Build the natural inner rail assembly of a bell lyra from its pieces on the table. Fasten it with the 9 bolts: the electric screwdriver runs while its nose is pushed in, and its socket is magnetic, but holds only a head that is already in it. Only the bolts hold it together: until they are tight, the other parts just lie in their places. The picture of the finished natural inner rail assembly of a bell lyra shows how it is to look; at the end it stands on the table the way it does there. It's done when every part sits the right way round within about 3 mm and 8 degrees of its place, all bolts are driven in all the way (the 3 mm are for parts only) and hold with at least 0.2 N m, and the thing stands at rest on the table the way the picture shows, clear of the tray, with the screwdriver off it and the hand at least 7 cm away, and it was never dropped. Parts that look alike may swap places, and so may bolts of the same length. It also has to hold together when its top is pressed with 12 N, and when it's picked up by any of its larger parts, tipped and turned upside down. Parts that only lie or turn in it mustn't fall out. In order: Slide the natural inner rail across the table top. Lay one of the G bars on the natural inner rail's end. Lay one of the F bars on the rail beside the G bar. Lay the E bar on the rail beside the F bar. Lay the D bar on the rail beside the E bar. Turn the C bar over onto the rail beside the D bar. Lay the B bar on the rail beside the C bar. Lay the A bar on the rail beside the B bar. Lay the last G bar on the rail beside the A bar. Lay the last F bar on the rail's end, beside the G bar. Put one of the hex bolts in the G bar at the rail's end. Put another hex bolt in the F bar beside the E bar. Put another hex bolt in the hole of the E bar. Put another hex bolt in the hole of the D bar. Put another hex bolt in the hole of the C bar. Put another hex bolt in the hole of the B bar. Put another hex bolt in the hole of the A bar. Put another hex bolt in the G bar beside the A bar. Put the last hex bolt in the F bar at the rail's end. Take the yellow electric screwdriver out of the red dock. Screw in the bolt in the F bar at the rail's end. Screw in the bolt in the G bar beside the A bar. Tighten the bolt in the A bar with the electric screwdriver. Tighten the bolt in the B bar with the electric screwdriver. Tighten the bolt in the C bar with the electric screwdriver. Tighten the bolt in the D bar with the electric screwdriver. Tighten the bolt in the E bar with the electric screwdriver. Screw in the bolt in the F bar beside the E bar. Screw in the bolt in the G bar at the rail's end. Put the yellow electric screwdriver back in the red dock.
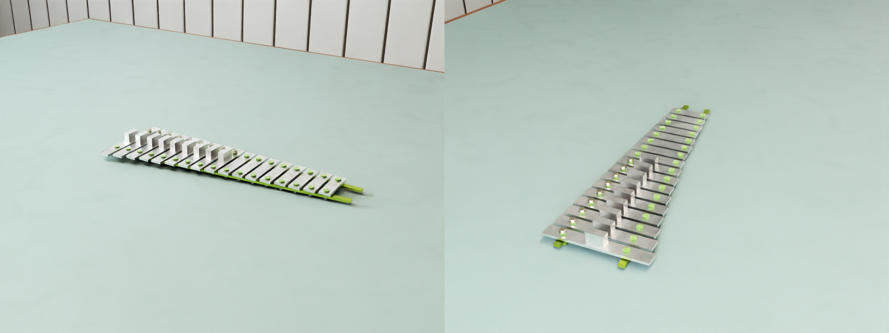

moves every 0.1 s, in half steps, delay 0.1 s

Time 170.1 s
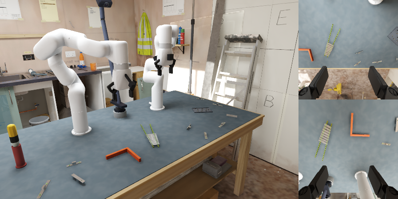C518 R471580504500600501420501439089e371514543 L531561567500600501579500561089e535513672

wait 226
R502504501500502500487
R507512505500504500500
R516526510500506500500
R528540516500510500500
R538556524500514500500
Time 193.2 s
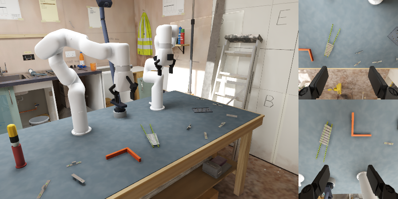C518 R474586506500600501417500444075e375513544 L531561567500600501579500561089e535513672

R547570529500518500500
R550580533500520500500
R552584533499520497500
R554584534499520497500
R556582535501522498500
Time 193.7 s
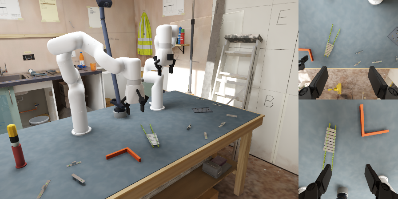C518 R488607515500600501408500460076e393510548 L531561567500600501579500561089e535513672

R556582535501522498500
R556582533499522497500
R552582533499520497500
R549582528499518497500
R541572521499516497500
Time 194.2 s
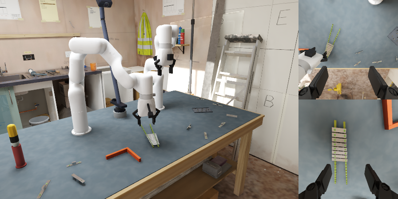C518 R502629524499600500402500479076e417515556 L531561567500600501579500561089e535513672

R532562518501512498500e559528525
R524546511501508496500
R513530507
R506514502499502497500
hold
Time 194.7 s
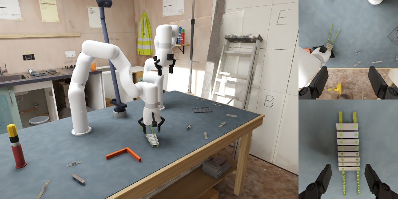C518 R508641526501600501401501486076e427520560 L531561567500600501579500561089e535513672

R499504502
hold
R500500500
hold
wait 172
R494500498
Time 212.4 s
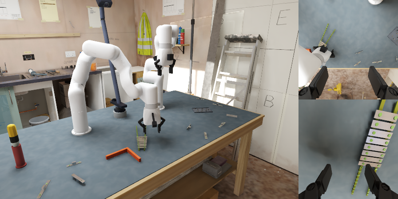C518 R508641526501600500401501486076e428520560 L531561567500600501579500561089e535513672

R480500491500506500500
R464500483500512500500
R449500475500516500500
R446498474500516500500
R449500477500516500500
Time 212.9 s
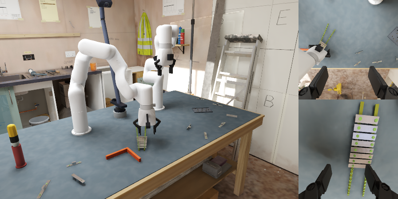C518 R497641521501600500400501497076e421517557 L531561567500600501579500561089e535513673

R465500485500512500500
R480500491
hold
hold
R500500500
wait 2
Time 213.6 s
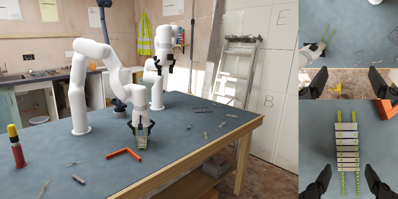C518 R492641519501600500400501502076e418515556 L531561567500600501579500561089e535513672

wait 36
R500506500
R500516500
R498526499
R500530500
R499528502
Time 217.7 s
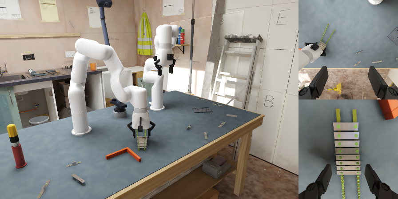C518 R492646519501600500400501502076e422517557 L531561567500600501579500561089e535513672

R500520500
hold
R498502499
R500500500
R500502500500500500484
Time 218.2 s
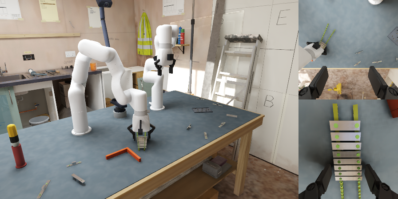C518 R492649519501600500400501502076e424518557 L531561567500600501579500561089e535513672

hold
hold
hold
hold
hold
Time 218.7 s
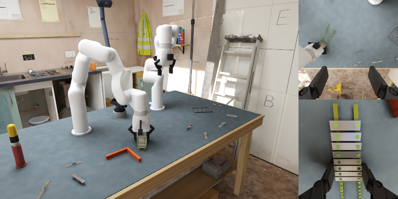C518 R492649519501600500400501502062e424518557 L531561567500600501579500561089e535513672

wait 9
R500498500500500500490
R500498500500500500490
R500500500500500500490
R500500500
hold
hold
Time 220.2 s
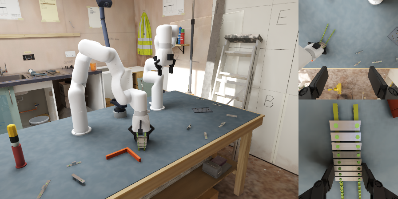C518 R492649519501600500400501502061e424518557 L531561567500600501579500561089e535513672

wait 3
R502498494
R502498488500496500500
R506498479500492500500
R509498469500490500500e513508498
R512498455500488500500
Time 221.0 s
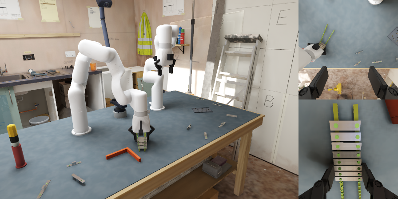C518 R493648516501600500400501498061e426519556 L531561567500600501579500561089e535513672

R509500446500484500500
R512498443500482500500
R513500447500484500500
R511500451500486500500
R508500460500488500500
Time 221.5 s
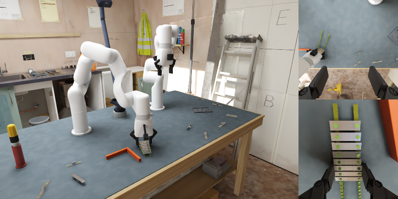C518 R496648502500600500401500483061e432523551 L531561567500600501579500561089e535513673

R507500475500492500500
R505502485500494500500
R503500492
R501500498500500500515
hold
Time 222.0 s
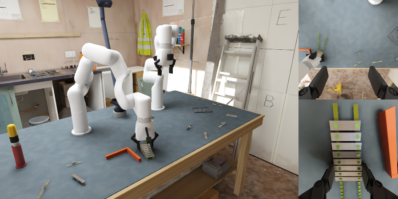C518 R497649496500600501403500477061e433524549 L531561567500600501579500561089e535513672

hold
hold
hold
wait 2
R500498500
R500496500
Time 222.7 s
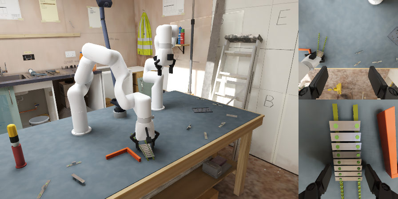C518 R497649496500600501403500477076e433524549 L531561567500600501579500561089e535513672

R500490500
R500484500
R500478500
R500478500
R500480500
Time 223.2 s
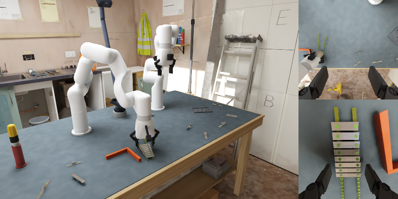C518 R497644496500600501403501477076e430522550 L531561567500600501579500561089e535513672

R500486500
hold
hold
R500500500
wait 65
R500498500 L501500503500498500460
R500492500 L506504508500490500460
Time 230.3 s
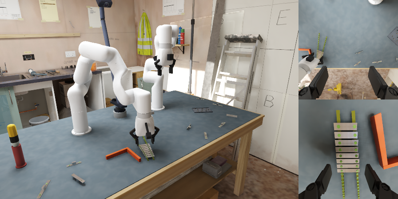C518 R497642496500600501403500477076e429521550 L531561567500600501579500561089e535513673

R498486499500502500500e493496508 L512510519500482500460
R492480497500508500500 L522518533500468500500
R483476494500516500460 L531522545500454500460
R467474486500532500460 L542530562500438500460
R450478484500546500460 L545534569500432500462
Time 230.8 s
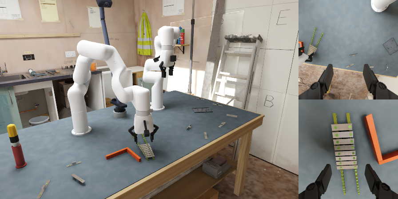C518 R495637495501600500401501487076e424518551 L537566576499600501557500582060e535517684

R435484479500560500500 L550538573500426500500
R427492474500568500460 L548538573500426500500
R418500475500574500466 L551538578500424500500
R422500474500574500500 L548538574500426500500
R418500473500576500500 L550540575502426501500
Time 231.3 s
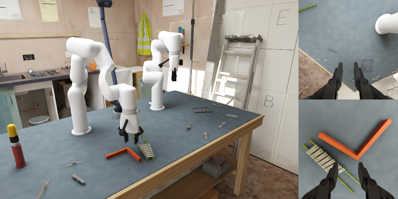C518 R475634489501600500412501547038e411513549 L551576597499600500489500599027e525526701

R416500472500576500500 L551540578502424501500
R418502473502576501500 L550538575501424498500
R419500471500576500500 L548538573501426498500
R417500470500576500500 L550538573501426498500
R420500474500576500500 L551538576500424500500
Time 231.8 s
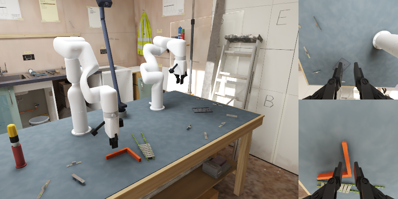C518 R452634481501600499466501594027e396511545 L565587617499600499426500567027e507533708

R418500473500578500500e446500491 L551538578500424500500
R422500474502576501500 L550538575501426498500
R420500474501574503500 L550538573503426499500
R417500470499576502500 L551540576502424501500
R420502474500576500500 L550538575501426498500e474480459
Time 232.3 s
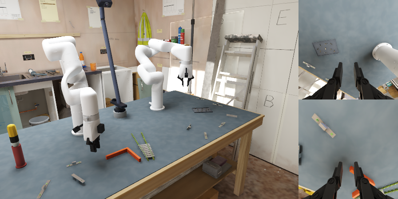C518 R429634474500600499539501592027e384511545 L579598638499600499400499499027e492532699

R424502475500574500500 L550538575501426498500
R432508476499566502500 L550540573501426498500
R440516478499556502500 L551540576501424498500
R457518485500540500500 L552538574501424498500
R469520491500526500500 L554538575501424498500
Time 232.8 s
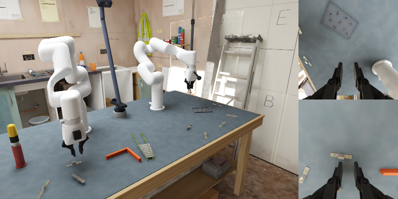C518 R411637468500600500585501552027e386511545 L593609659499600499426498433027e494522685

R489518496500512500500 L552538574503426499500
R496516499 L551538576503426499500
L554538575501426498500
L555538577501424496500
L553538576503424497500
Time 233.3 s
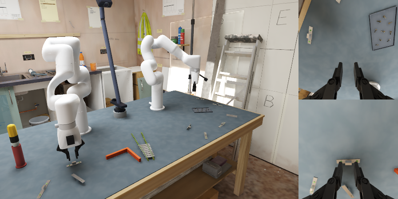C518 R408641467500600500589500545027e392511543 L607620680499600499490499400027e514512671

R500502500 L552538574501426498500
L554538575501426498500
L552536574503428499500
L549540566503434499500
L539542557501446498500
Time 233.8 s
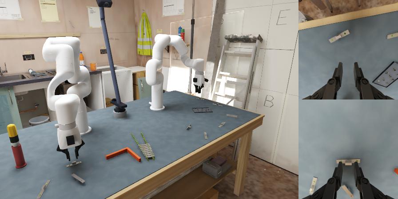C518 R408641467500600500589500545027e392511543 L620630701499600500558500418027e546514655

L530542541501460498500
L521536524503474499500
L514528509503488499500
L506518502
L501510503501500498500
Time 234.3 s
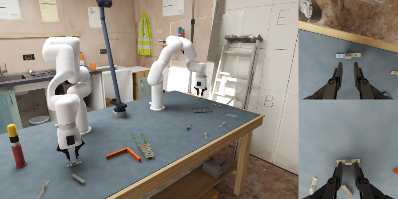C518 R408641467500600500589500545027e392511543 L625640709500600500578501438027e560521651

hold
hold
hold
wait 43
R503500499
R504506495
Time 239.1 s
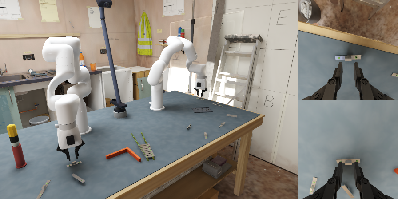C518 R408641467500600500589500545027e392511543 L626641709500600501578500438027e560521651

R507514487
R507522486e574512484
R506524489
R502522494
R498516499
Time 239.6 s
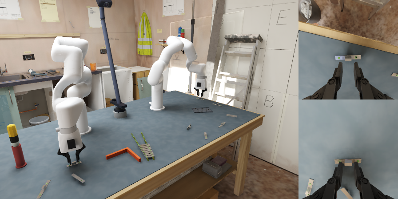C518 R409645464500600500589500545027e407514539 L626641709500600501578500438027e560521651

R499508502
hold
hold
R500500500500500500488
hold
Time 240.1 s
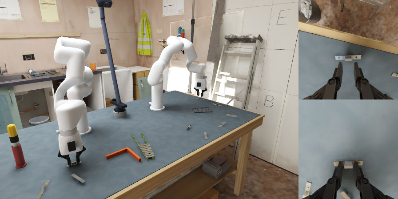C518 R409647464500600500589500545027e408514538 L626641709500600501578500438027e560521651

hold
hold
hold
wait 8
R500496500500500500491
R500488500499500502491
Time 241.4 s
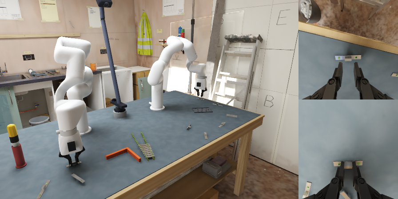C518 R409647464500600500589500545017e408514538 L626641709500600501578500438027e560521651

R500478500500498500491
R504466501500496500500
R509458505500492500500
R521458512500482500500
R533462520502468501500e397500514
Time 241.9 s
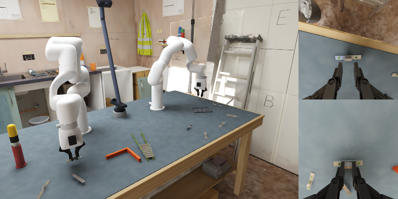C518 R412638465500600499586501552017e390511543 L626641709500600500578500438027e560521651

R548472526502450501500
R559484532500440500500
R571494538500432500500
R576500542500426500500
R576502542502424501500
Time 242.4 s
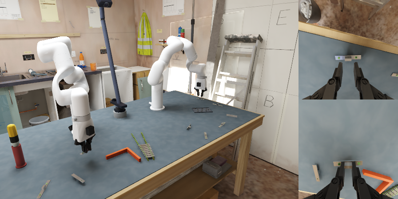C518 R429634474500600499542501591017e380512544 L626641709500600501578500438027e560521651

R574502541500426500500e509500486
R578500543501424498500
R572500541501428498500
R577498540500426500500
R575500540500428500500
